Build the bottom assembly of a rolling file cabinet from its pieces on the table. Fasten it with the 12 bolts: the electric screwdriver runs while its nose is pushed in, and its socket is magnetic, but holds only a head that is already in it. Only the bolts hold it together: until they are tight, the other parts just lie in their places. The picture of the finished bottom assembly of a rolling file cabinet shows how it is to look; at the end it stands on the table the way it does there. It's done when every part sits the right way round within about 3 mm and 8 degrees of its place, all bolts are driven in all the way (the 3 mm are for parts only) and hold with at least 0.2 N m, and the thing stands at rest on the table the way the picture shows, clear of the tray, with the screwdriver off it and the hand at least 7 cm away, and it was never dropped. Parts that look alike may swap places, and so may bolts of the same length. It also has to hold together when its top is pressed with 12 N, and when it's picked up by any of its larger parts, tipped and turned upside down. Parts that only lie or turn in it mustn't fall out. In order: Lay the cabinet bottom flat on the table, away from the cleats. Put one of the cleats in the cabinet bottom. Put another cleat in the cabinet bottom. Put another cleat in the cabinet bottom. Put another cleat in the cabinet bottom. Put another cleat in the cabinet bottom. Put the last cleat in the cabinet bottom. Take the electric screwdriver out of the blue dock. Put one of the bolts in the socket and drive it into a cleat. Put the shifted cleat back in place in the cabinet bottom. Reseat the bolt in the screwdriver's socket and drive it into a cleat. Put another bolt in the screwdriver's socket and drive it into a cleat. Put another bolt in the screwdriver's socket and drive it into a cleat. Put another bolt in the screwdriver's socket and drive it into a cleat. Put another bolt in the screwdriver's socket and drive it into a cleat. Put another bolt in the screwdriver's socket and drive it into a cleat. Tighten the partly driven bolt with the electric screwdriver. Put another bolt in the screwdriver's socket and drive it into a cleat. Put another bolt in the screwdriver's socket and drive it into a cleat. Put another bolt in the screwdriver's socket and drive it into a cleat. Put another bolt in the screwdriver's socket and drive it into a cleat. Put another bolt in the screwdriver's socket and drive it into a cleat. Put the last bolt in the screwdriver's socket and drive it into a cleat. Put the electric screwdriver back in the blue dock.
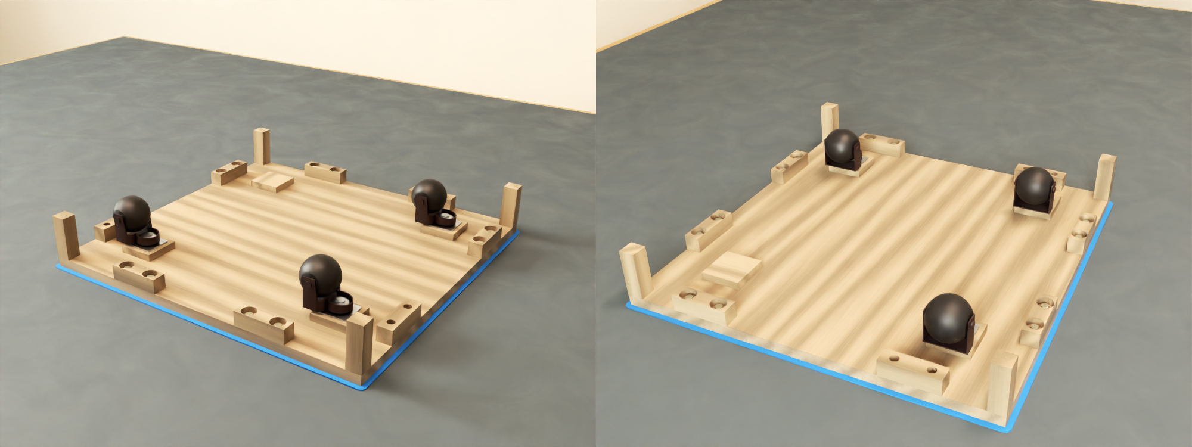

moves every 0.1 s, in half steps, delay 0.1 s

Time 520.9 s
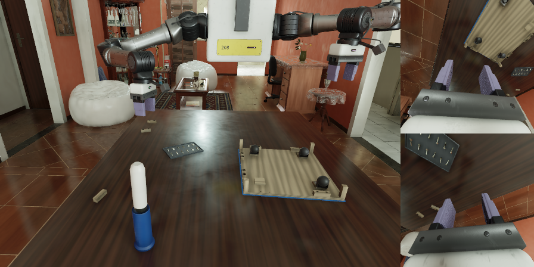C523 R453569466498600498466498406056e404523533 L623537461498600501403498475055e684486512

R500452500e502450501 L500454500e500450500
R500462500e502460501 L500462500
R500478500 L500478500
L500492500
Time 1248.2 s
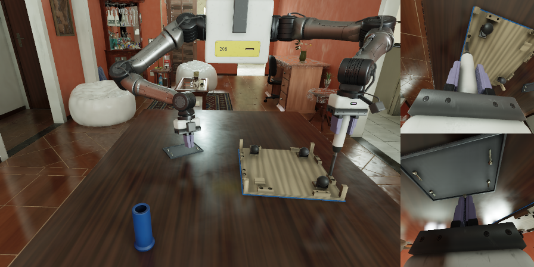C523 R492608474513597479588498547002e419546522 L614573427497600498400497500030e661500489

hold
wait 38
L500504500
L500506500
L499510502
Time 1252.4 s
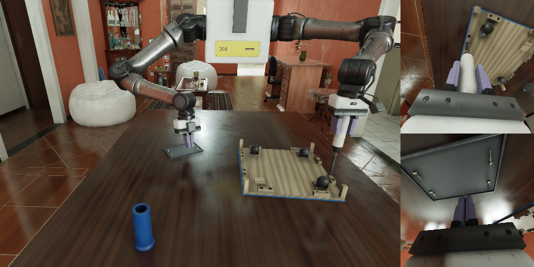C523 R492608474513597479588498547002e419546522 L614573427497600498400497500030e661500489

L499512502
hold
hold
hold
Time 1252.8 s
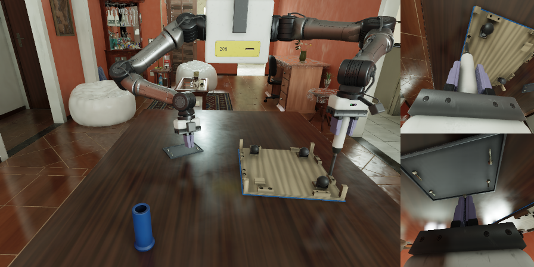C523 R492608474513597479588498547002e419546522 L614574427497600498400497500030e661501489

hold
hold
hold
hold
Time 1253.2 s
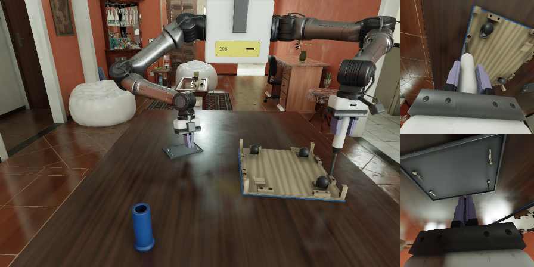C523 R492608474513597479588498547002e419546522 L614574427497600498400497500030e661501489

hold
L499508502
L499508504
hold
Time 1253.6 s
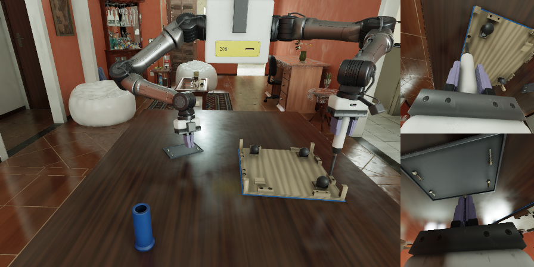C523 R492608474513597479588498547002e419546522 L614574427497600498400497500030e661501489

hold
hold
L499508502
hold
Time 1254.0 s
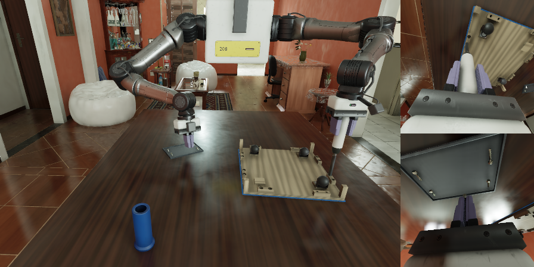C523 R492608474513597479588498547002e419546522 L614574427498600498400498500030e661501489

hold
L499508504
hold
L499510504
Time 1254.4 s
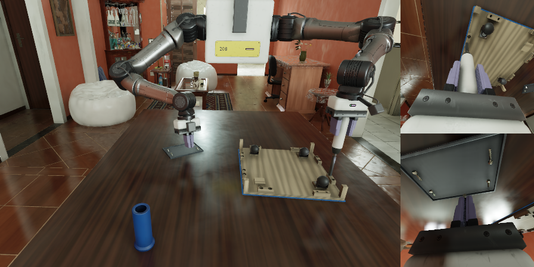C523 R492608474513597479588498547002e419546522 L614574427498600498400498500030e661501489

L499508504
L499508504
hold
hold
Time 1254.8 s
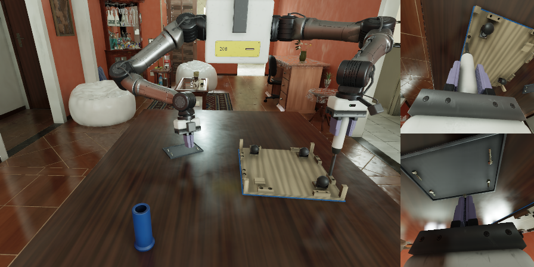C523 R492608474513597479588498547002e419546522 L614574427498600498400498500030e661501489

hold
hold
hold
hold
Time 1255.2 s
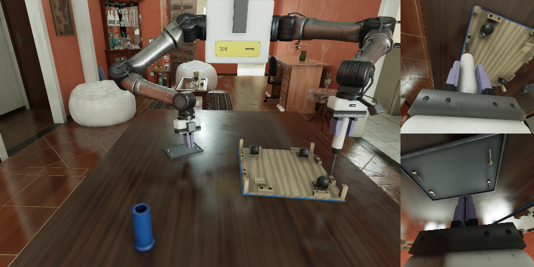C523 R492608474513597479588498547002e419546522 L614574427498600498400498500030e661501489

hold
hold
hold
hold
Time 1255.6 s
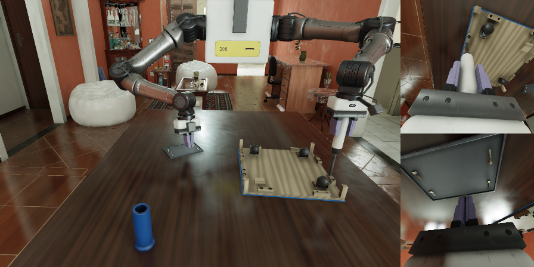C523 R492608474513597479588498547002e419546522 L614574427498600498400498500030e661501489

hold
hold
hold
hold
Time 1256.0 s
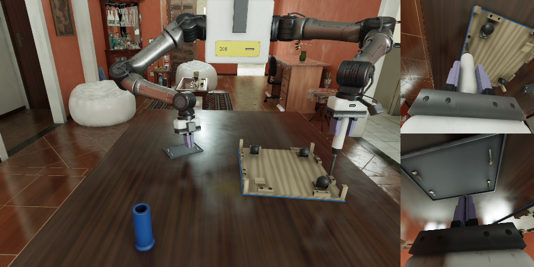C523 R492608474513597479588498547002e419546522 L614574427498600498400498500030e661501489

hold
hold
hold
hold
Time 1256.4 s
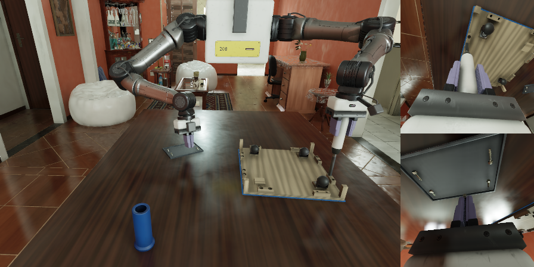C523 R492608474513597479588498547002e419546522 L614574427498600498400498500030e661501489

hold
hold
hold
hold
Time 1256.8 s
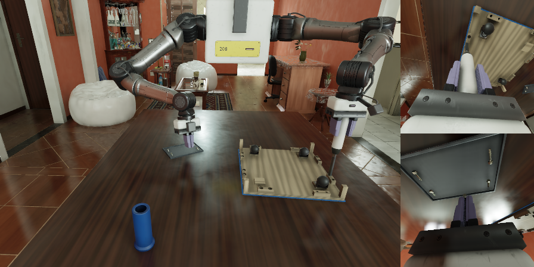C523 R492608474513597479588498547002e419546522 L614574427498600498400498500030e661501489

hold
hold
hold
hold
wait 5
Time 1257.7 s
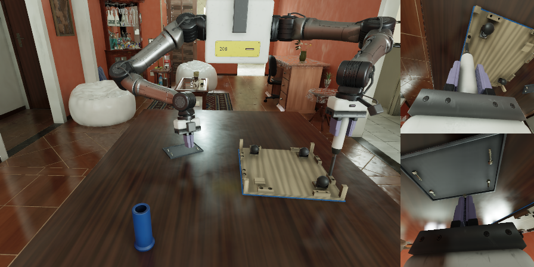C523 R492608474513597479588498547002e419546522 L614574427498600498400498500030e661501489

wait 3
R500500500502504501500
R502496494509514503500
R504490489518528504500 L499506502
R507484481525540507500 L499508502
R509482480533550509500
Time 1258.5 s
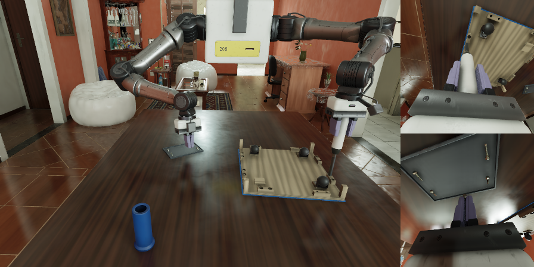C523 R492607472510598484592497538002e421546519 L614574427498600498400498500030e661501489

R512480479536554506500
R512480479537556504500 L499506502
R509482480538556500500e537514473
R508486482537556496500 L499506502
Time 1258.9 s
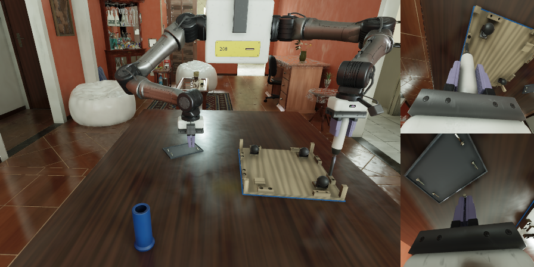C523 R495603468504600506600496501002e429548511 L614575427498600498400498500030e661502489

R510490484537556492500
R510490484534556488500
R512490485532556486500
R513490487532556481500
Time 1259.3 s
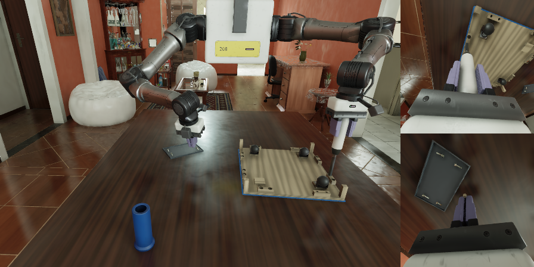C523 R498599463516595528592496461002e434551508 L614575427498600498400498500030e661502489

R515490486529556478500 L499506502
R515490486527556476500
R515492486524554472500
R517494487521556469500 L502506501
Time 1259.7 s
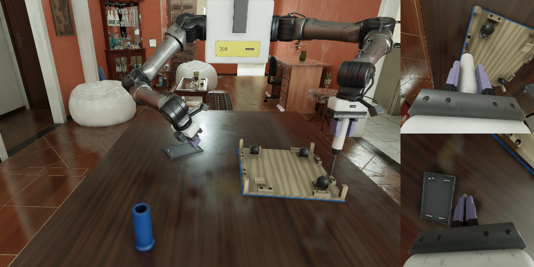C523 R501597460542583536568497427002e435554510 L614575427497600498400497500030e661502489

R519494488517556468500
R520494486516556467500
R522496484512556464500 L499508502
R522498484509556463500
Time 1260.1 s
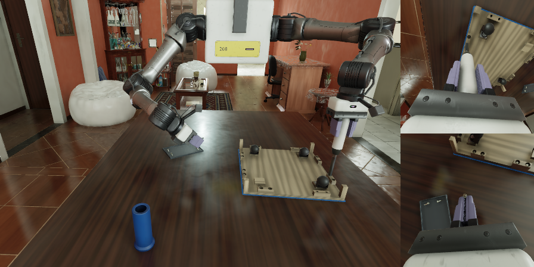C523 R504595456572566524534497406002e434559517 L614575427497600499400497500030e661502489

R522502486504554463500e509546567
R520502486501552466500 L499508502
R518502489501542473500
R513502492501530479500
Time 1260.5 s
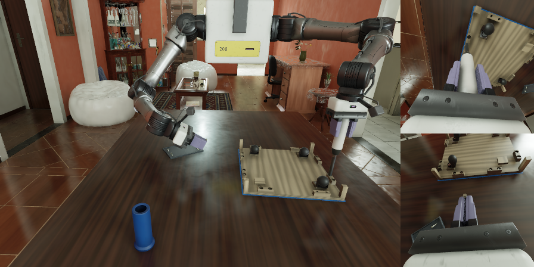C523 R508595452590544495495497400002e436568530 L614575427497600499400497500030e661502488

R506500494499516489500
hold
hold
R499500502500500500500
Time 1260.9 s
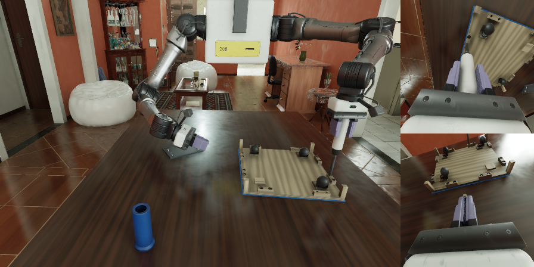C523 R510595451592536482481499402002e437571535 L614575427497600499400497500030e661502488

hold
hold
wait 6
L499504502
L499496502
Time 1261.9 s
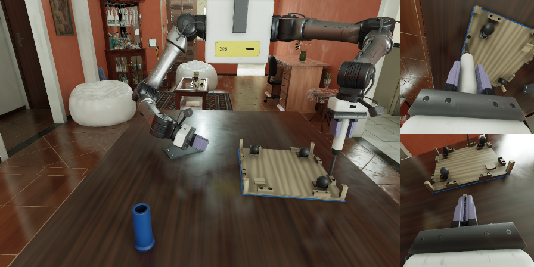C523 R510595451592536482481499402002e437571535 L614575427497600499400497500030e661502488

L499486502
L499478502
L500466500
L501462498
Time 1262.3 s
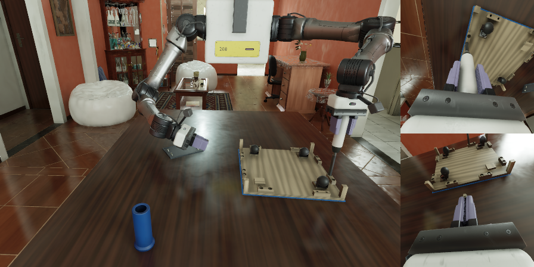C523 R510595451592536482481499402002e437571535 L614572427498600498400498501030e661501489

L503466499
L500478500
hold
hold
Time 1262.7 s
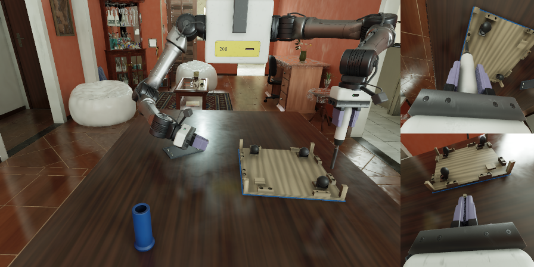C523 R510595451592536482481499402002e437571535 L614567427498600498400498500030e662498489

hold
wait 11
L500496500
L500478500e502482501
L500454500
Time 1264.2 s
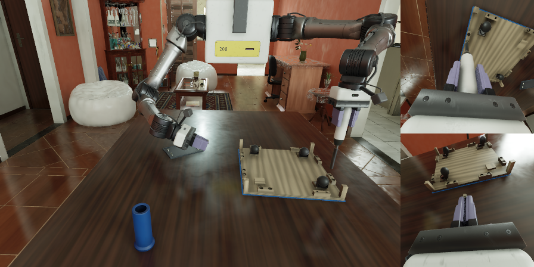C523 R510595451592536482481499402002e437571535 L614566427498600499400498500030e662498489

L496428499
L487416500
L469424504
R500500500 L450448510500502500500e481470489
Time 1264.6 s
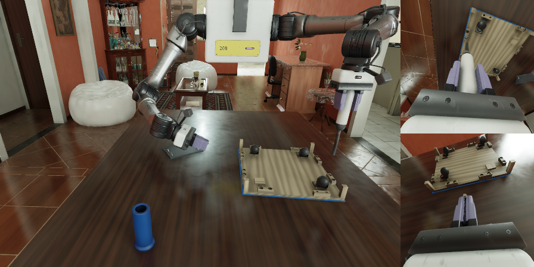C523 R510595451592536482481499402002e438570535 L612552428498600498400498500030e663492490

Re497506501 L427472515500504500500
L409486517
L398492520500504500500
L395500521
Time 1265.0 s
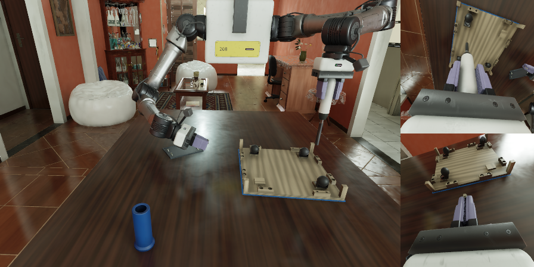C523 R510595451592536482481499402002e437571535 L597547431498600498400498502030e657487486

L394498525500504500500
L393498527
L396500525499504502500e435496469
L399502524499504502500
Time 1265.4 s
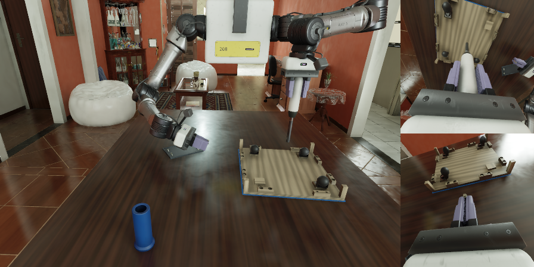C523 R510595451592536482481499402002e437571535 L575547436498600499400498505030e645487479

L401500523500504500500
L399496524e422496475
L397494524500504500500
L396496525
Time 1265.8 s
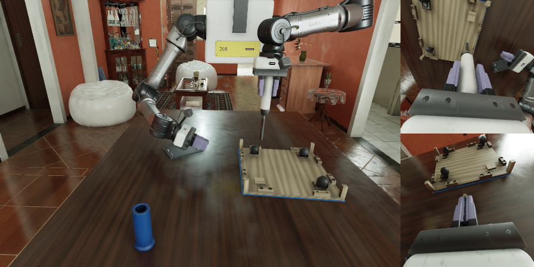C523 R510595451592536482481499402002e437571535 L554547441498600499400498507030e630487473

L395498527500504500500e414500485
L397496528
L397496528499504502500
L398498526499504502500e410502498
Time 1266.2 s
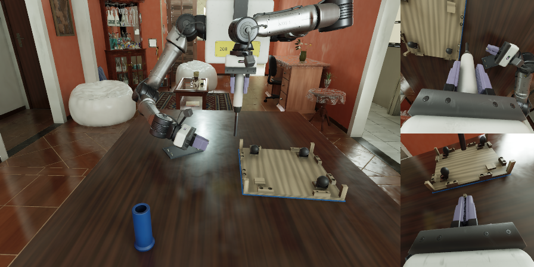C523 R510595451592536482481499402002e437571535 L533546447498600499400498510030e611487470

L407500523500504500500
L421500519
L447504513
L471510509
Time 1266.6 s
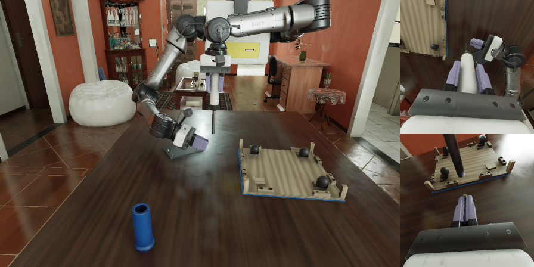C523 R510595451592536482481499402002e437572535 L515547452498600499401498512030e594488470

hold
L499502502500502500500
hold
hold
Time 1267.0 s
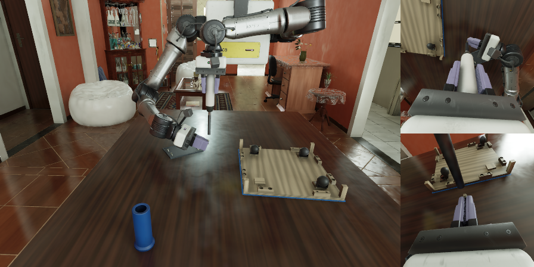C523 R510595451592536482481499402002e437572535 L513548452498600499401498512030e591489471

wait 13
L498502499
L499510497
L498518499
L500520500
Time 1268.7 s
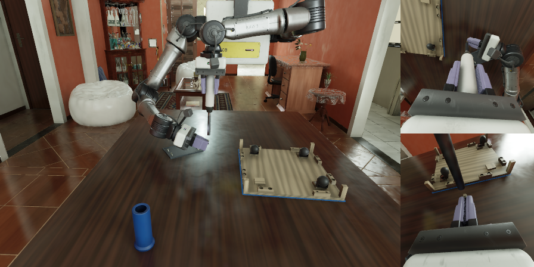C523 R510595451592536482481499402002e437572535 L513549452498600499401498513030e590490471

L499516502
hold
L500500500
hold
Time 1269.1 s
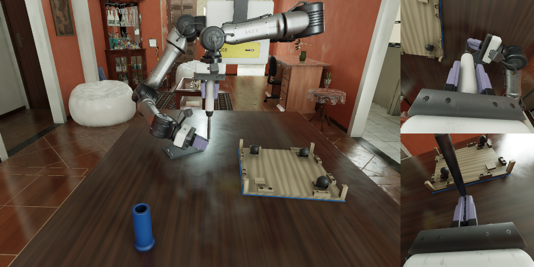C523 R510595451592536482481499402002e437572535 L513553452498600499401498512030e590492471

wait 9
L500500500
L500502500
L499504497
L499504497
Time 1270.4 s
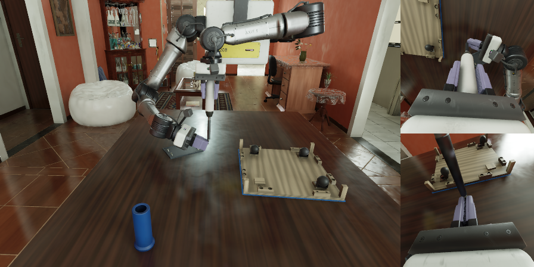C523 R510595451592536482481499402002e437572535 L513553452498600499401498513030e590492471

R500498500500498500500
R501498498500494500500
R501500498500490500500
R501500498500490500500
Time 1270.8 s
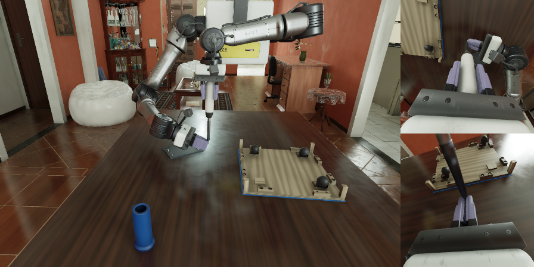C523 R510595451592536484483499401002e437572534 L512554452498600499401498512030e590493471

R501500498500498500500
R500498500500506500500
R499498502500512500500
R500498500500512500500
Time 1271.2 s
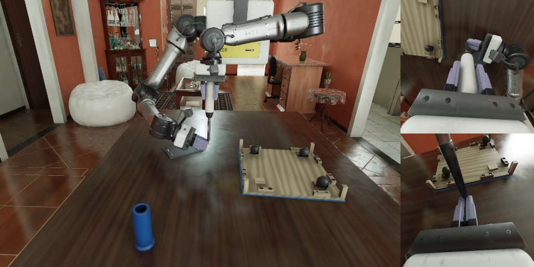C523 R510595451592536484484499401002e437572533 L513553452498600499401498513030e590492471

R500498500500512500500
R500498500501512498500
hold
R500500500500498500500
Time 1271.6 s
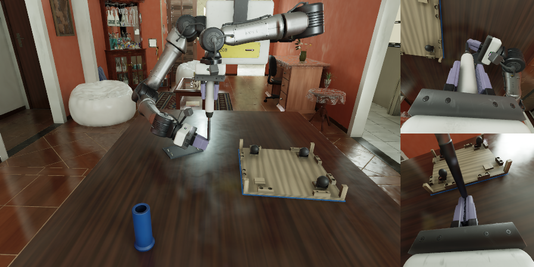C523 R510595451590536477475499403002e436572536 L513553452498600499401498513030e590492471

R499500497500492500500
R499500496498490499500
L500500500
R500500500500496500500
